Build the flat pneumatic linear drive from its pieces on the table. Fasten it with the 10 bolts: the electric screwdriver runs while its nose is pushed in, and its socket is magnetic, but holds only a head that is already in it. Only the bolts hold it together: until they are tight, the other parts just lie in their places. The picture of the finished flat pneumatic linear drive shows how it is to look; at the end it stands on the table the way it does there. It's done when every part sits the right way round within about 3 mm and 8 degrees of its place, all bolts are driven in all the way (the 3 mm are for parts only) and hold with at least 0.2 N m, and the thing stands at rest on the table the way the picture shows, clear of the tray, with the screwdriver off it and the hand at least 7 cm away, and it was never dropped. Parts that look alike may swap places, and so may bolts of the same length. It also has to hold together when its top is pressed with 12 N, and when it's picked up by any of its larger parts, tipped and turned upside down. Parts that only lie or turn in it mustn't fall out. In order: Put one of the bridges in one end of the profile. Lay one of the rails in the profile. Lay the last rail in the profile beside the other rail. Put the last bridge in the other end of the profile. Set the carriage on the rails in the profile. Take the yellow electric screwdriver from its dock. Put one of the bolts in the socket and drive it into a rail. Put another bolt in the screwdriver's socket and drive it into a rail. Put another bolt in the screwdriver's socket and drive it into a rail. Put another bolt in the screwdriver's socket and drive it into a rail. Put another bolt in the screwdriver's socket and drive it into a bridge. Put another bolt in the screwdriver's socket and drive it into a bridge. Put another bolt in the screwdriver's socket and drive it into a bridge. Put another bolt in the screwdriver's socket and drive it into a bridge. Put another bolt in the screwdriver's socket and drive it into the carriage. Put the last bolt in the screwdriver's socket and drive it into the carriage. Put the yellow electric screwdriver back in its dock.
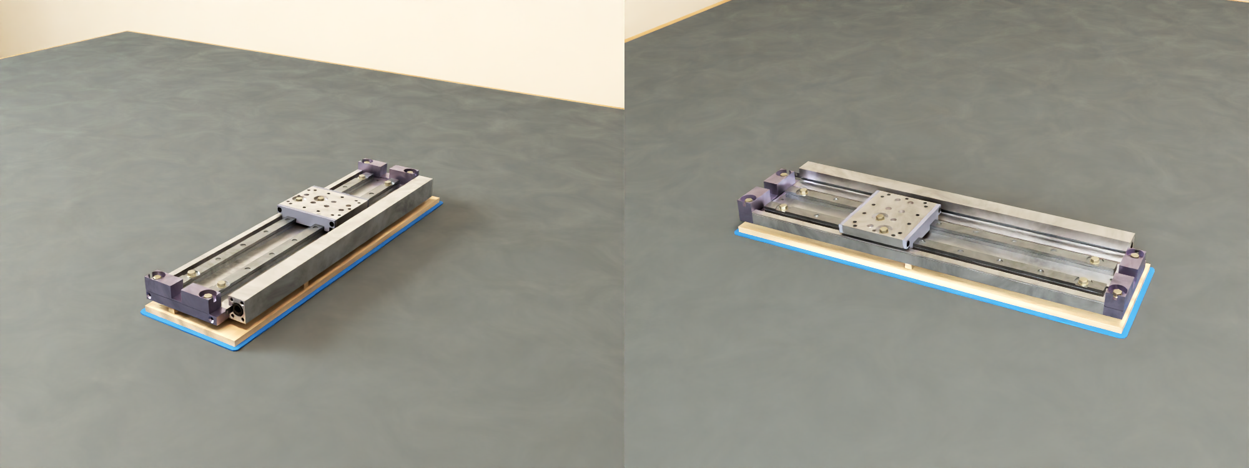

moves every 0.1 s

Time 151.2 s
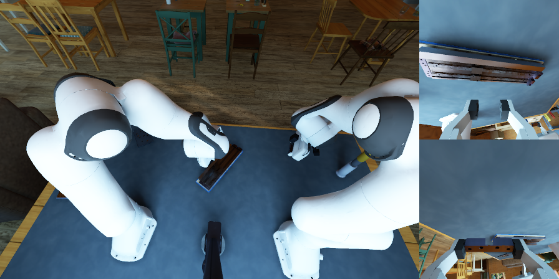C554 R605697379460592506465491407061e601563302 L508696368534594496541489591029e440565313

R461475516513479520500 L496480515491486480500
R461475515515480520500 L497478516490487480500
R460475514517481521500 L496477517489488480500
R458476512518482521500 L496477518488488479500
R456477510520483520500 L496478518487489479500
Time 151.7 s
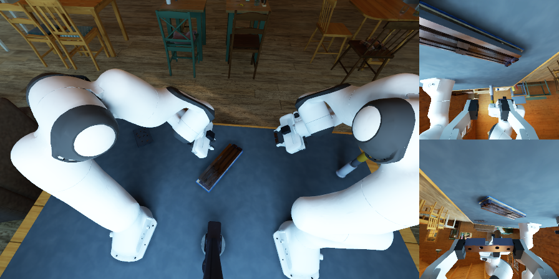C554 R586685386431572508499510401061e600563301 L506685375564576494516494598029e432563311

R454478507521484520500 L496478517485490479500
R454478505522486520500 L495477516485491479500
R456478503523488520500 L494477515484492479500
R456477504524490520500 L493478515484493479500
R456477504524491520500 L493479516483494479500
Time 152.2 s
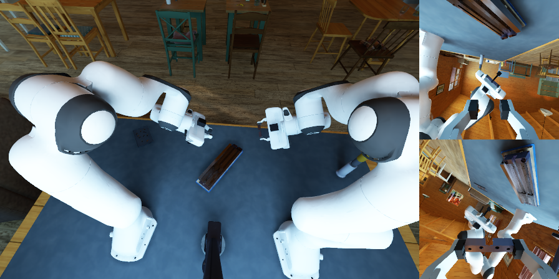C554 R560671389407536510513556418061e599564304 L503672385591541492499520598029e428563315

R455479503525493520500 L494479516483496479500
R456481502524495519500 L496480514483497479500
R456483504521497516500 L501482511485498482500
R458485506517499513500 L507485508487499485500
R459491505509499508500 L514489506491500489500
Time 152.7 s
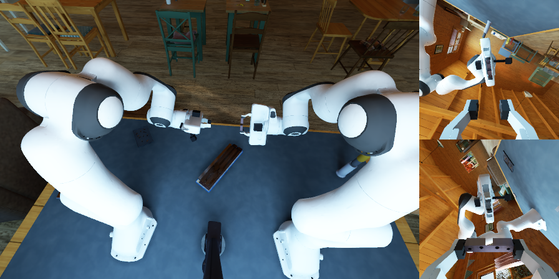C554 R536661391400502509498585448061e597567311 L503661392599506492504545589029e427566323

R463495504503500503500 L519494503494500493500
R471498503 L524497499
R480499502 L526500498
R490500501 L522500497
L515501498
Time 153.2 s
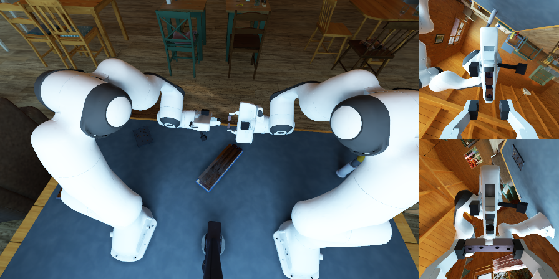C554 R523659392400499508495587450061e593567313 L514660392600500491508550587029e430568327

L507500499
hold
hold
hold
hold
L500500500
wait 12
L504500500
L510500500499501500500
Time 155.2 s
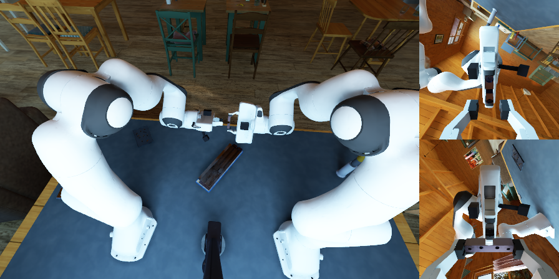C554 R523660392400500509495587450061e593567313 L517660392600500492507550587029e431568327

L513500499
L512500499
L511500499
L510500500
L507499500
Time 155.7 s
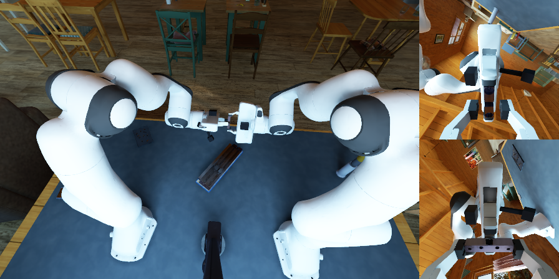C554 R523660392400500509495587450061e593567313 L523660391600500491508550586029e433569328

L504499500
hold
L500500500
L499500500500500500471
hold
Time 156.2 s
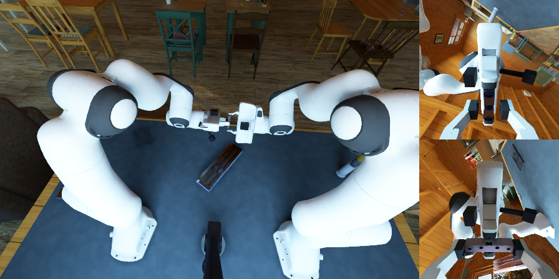C554 R523660392400500509495587450061e593567313 L524660391600500491508550586028e433569328

hold
hold
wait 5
R500500500500500500517
hold
hold
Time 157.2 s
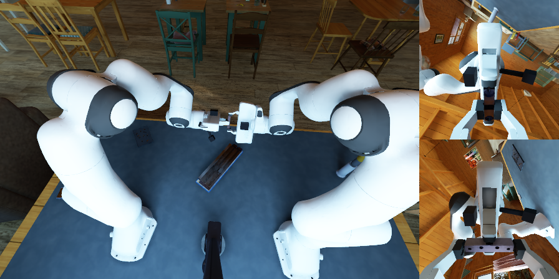C554 R523660392400500509495587450072e593568313 L524660392600500491508550586012e433569328

hold
hold
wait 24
R506500500 L495500500
R516500499 L484499502
R528500499 L474500501
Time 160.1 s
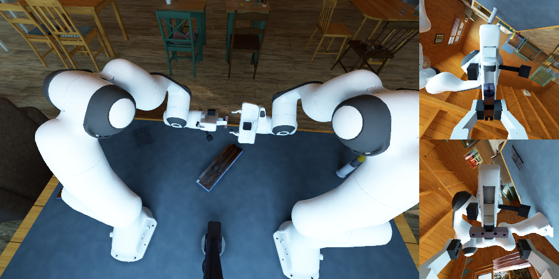C554 R527660392400500509495587450078e594567313 L520659392600500491508550586012e432569328

R538500499 L468503496501501501500
R546500500499500497480 L471509489506501506500
R549498501498500492500 L479516484513501515500
R551497504497500488500 L487522477518503521500
R553498507497499486500 L490526472520505524500
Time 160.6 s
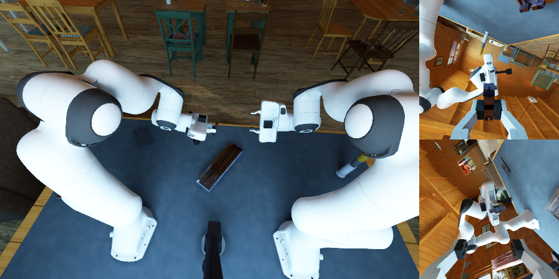C554 R549659392401510509504585448061e599565307 L508666385598519491502536593012e428564319

R554498509497499484500 L491529469520506525500
R554497509496500484500 L492529469519507525500
R553496508496501484500 L492528469518509525500
R553497505497501484500 L492528469518510525500
R554496503497500483500 L492528468517512525500
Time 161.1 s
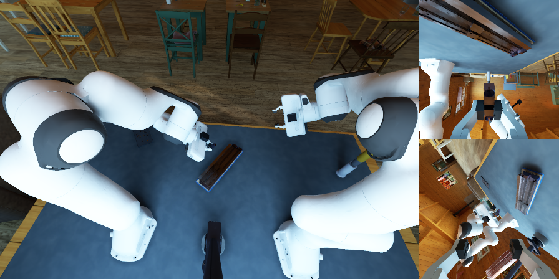C554 R581657396409541508529576442058e602563301 L503683367575566493509501600012e428561306

R555496502496501483500 L492528466515513525500
R555495500497501483500 L493528466514514525500
R555496496497501483500 L493527467513515525500
R551498493497501485500 L494524470511515523500
R542498493498501487500 L495520474509513520500
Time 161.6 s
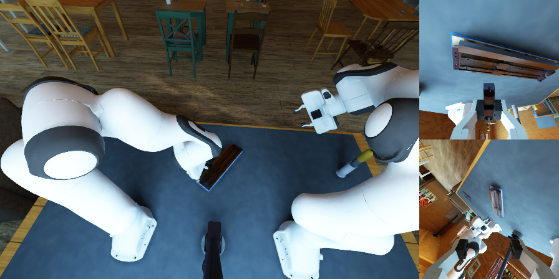C554 R609656394425566507548561437058e604562297 L499696351538592496537489592012e434562303

R536499494498501488500 L496517477507512517500
R532498494498501490500 L496515479506511515500
R530499493498501491500 L496513482504510513500
R527499493498501491500 L496512484503509512500
R526500493498501492500 L497512485502509511500
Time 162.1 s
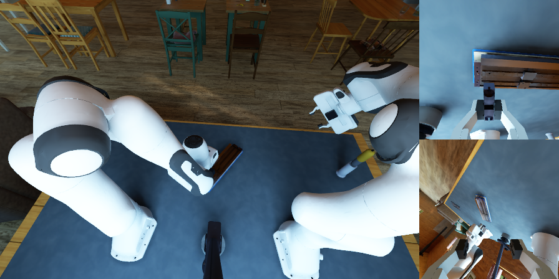C554 R625655391438578506557550434058e605561294 L496704341511599499556494583012e437563305

R530499490499501491500 L497515486502508510500
R540498485498501487500 L496521488501506508500e516507513
R548497480498501485500 L497524491500504505500
R550496476497502484500 L498522495
R549496473497502483500 L499515498
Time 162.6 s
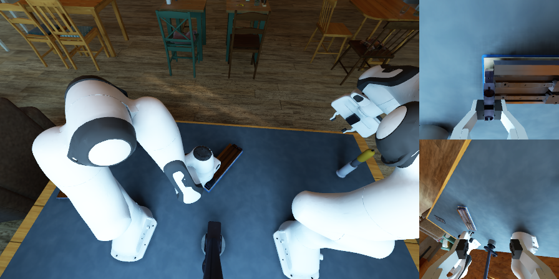C554 R646654382456590504564535432058e605561289 L495714336501600500563499578012e445567312

R546496472498502483500 L500507499500501500500
R545498469498502484500
R544498468498502484500 L500500500
R543498467498502484500
R540498468498502485500
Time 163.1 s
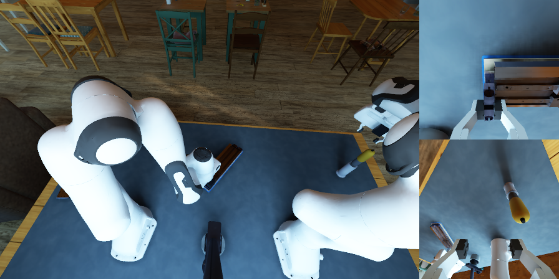C554 R670653366484599502569513429058e603560281 L495716336501600500563499577012e447568313

R534498472498502487500
R524499481498501490500
R515499489499501493500
R506500495
hold
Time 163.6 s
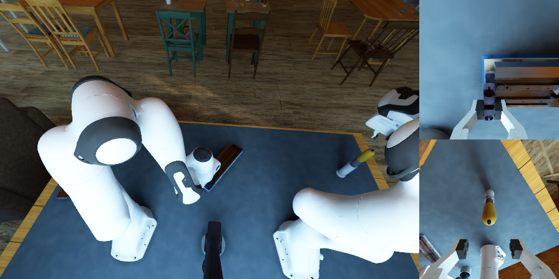C554 R682652357499600500568501427058e601560278 L495716336501600500563499577012e447568313

R500500500
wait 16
L500501500
L500502500501500500500
L500504500
L500505501501499500500
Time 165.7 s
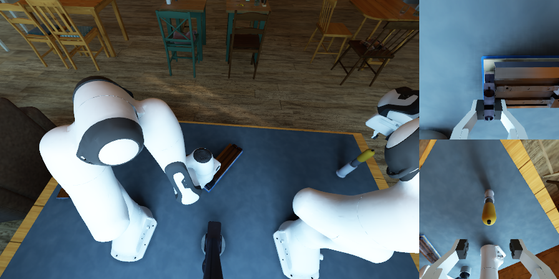C554 R682652357500600500568500427058e601560278 L495716336501600501563499577012e448568313

L500505501
L500503500
L500502500
hold
L500501500
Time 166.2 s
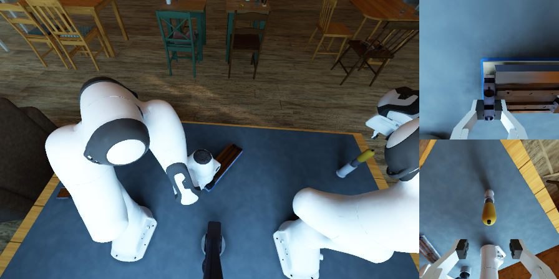C554 R682652357500600500568500427058e601560278 L495718336501600501563498578012e450569314

L500501499
L501501499
hold
L501500501
L500501501
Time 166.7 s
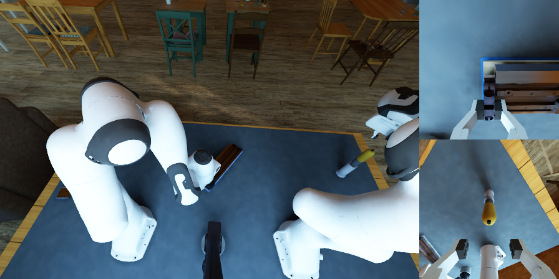C554 R682652357500600500568500427058e601560278 L495719336501600501563498578012e450570314

L499501501
hold
hold
L500501500
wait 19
L500500501
L500499501
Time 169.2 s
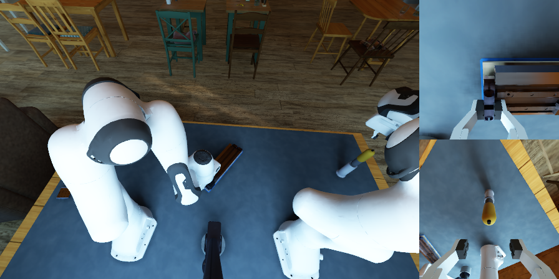C554 R682652357500600500568500427058e601560278 L495719336501600501563498578012e451570314

hold
L500499501500500500514
L500500500500500500509
hold
L500500500
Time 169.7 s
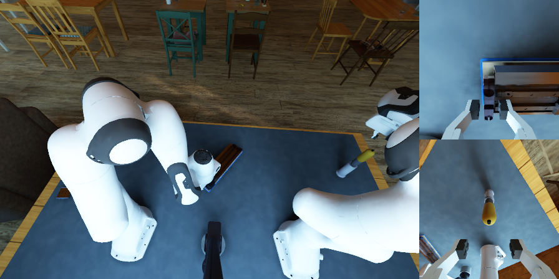C554 R682652357500600500568500427058e601560278 L495719336501600501563498578021e451570314

hold
hold
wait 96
L500497500
L499487500
L497478503500500500540
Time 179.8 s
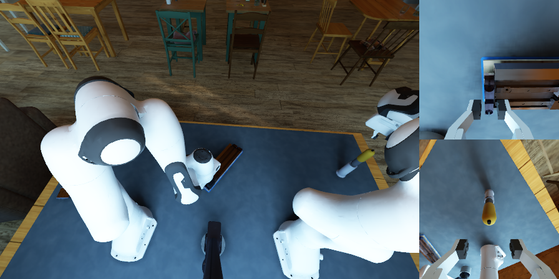C554 R682652357500600500568500427058e601560278 L495715336501600501563498578021e448568313

R500500500 L493472509500499500540
L487474517500498500540
L478481528500497500540
L470490536500495501530
R500500500 L467496540500495501500
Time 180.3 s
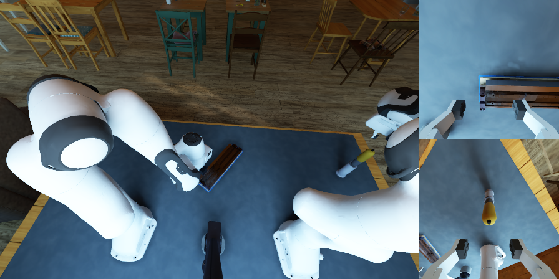C554 R682652357500600500568500427058e601560278 L484705350501600502559498581074e434562307

L467498540500495500500
L466499538500495500500
L464498537500495500500
L460498535500495501500
L457499533500494501500
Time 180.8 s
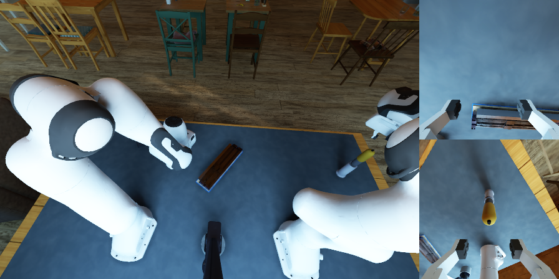C554 R682652357500600500568500427058e601560278 L464704369501600501552499586080e429562311

L456500531500494500500
L454500529500495500500
L452499527501495501500
L451498524501495501500
L450498519500495501500
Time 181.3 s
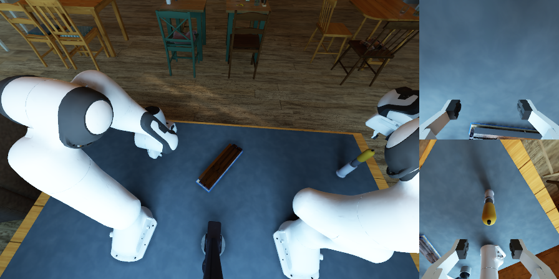C554 R682652357500600500568500427058e601560278 L441704382501600501544499590080e424563315

L450498514500495501500
L449499511500495500500
L448499508501494500500
L448499505500494501500
L448499502500495501500
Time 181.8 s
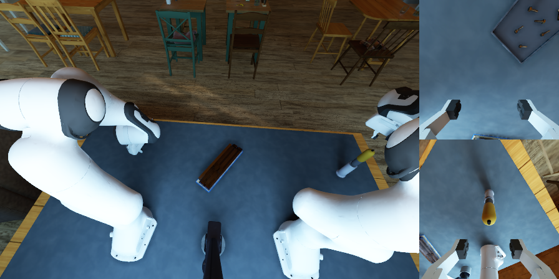C554 R682652357500600500568500427058e601560278 L411703387501600500535499594080e417563316

L448500499500495501500
L447500496500495501500
L448500494500495500500
L449501491500495500500
L450503487500495501500
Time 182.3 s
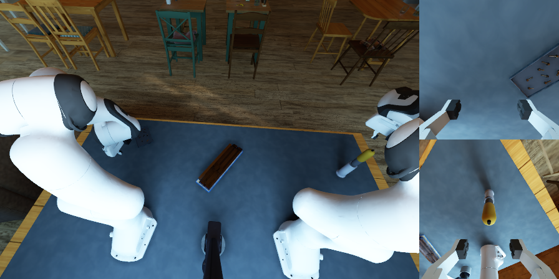C554 R682652357500600500568500427058e601560278 L382703384501600500527499596080e411563317

L450502483500495501500
L452500481500494501500
L453498479500494501500
L455498477500495500500
L456497474500495500500
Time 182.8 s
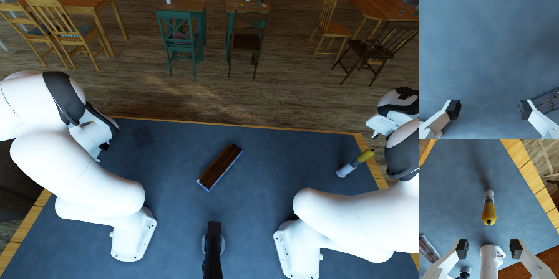C554 R682652357500600500568500427058e601560278 L357703372501600501518499598080e405564317

L458497471499495501500
L458497468499495501500
L459498464500495500500
L461499461500495500500
L464500459500495501500
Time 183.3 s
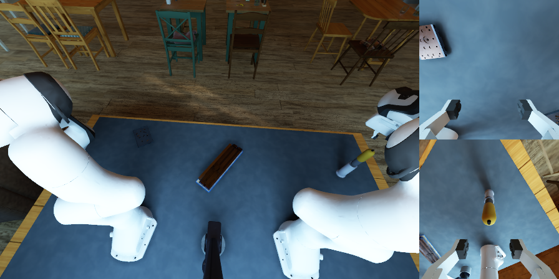C554 R682652357500600500568500427058e601560278 L337701355501600501510499600080e399564313

L467500458499495501500
L468499458499495500500
L469499459500495500500e492502500
L473499462500495501500
L479500467499496501500
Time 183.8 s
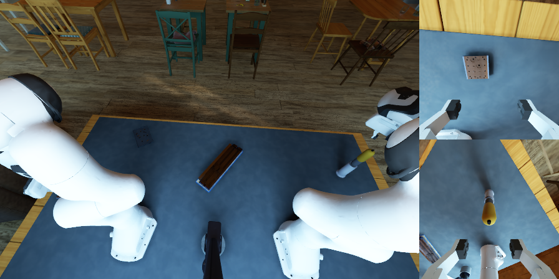C554 R682652357500600500568500427058e601560278 L320701331500600501500499600080e395565311

L484500476499497500500
L489500484
L495500493
L499501498
hold
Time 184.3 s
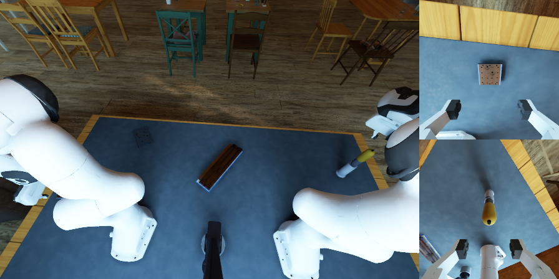C554 R682652357500600500568500427058e601560278 L316701325501600500499500600080e392565311

L500500500
hold
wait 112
L500500500500499500491
L500506500
L501515501
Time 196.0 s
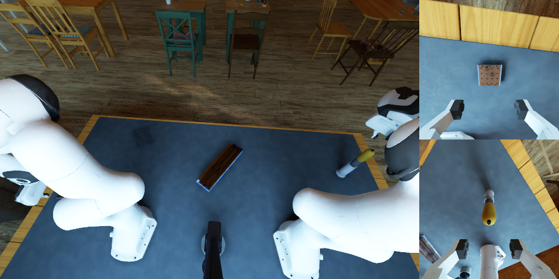C554 R682652357500600500568500427058e601560278 L316703325501600500498500600071e392566312

L502524500500501501500
L502529499
L502526499
L502519500
L501510500
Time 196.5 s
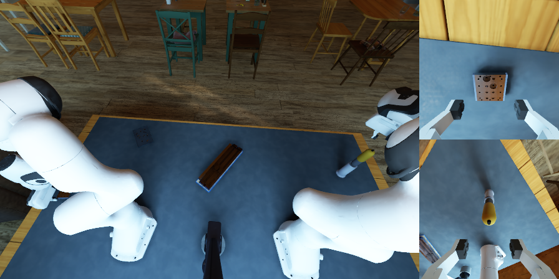C554 R682652357500600500568500427058e601560278 L317715325500600500498500600071e384572322

L501504500
hold
hold
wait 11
L500505500
L500513500
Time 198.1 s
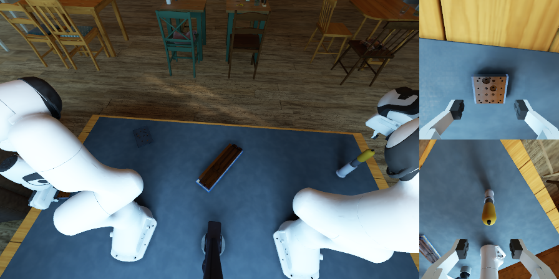C554 R682652357500600500568500427058e601560278 L317716325499600500498500600071e382573323

L500516500
L500512501
L500508501
L500506500
L500504499
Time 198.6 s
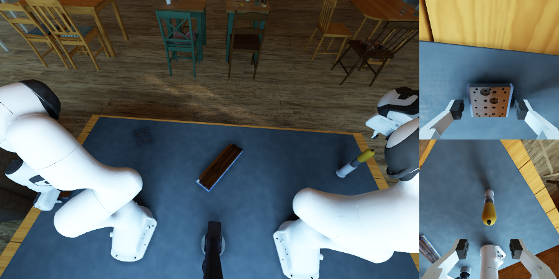C554 R682652357500600500568500427058e601560278 L317722325499600500498500600071e378577325

L500502500
L500502501
hold
L500501499
hold
